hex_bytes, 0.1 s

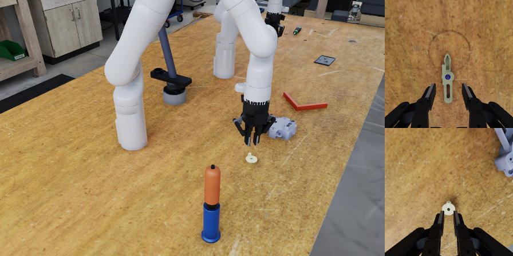R 180 606 844, -1 100 -1, 98 1 21, 18. L 417 607 1765, 0 100 0, 70 0 -72, 50. Camera 692, -1 56 83, 100 1 0

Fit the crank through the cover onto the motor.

8017FC828800800800CA4800800800800800800699
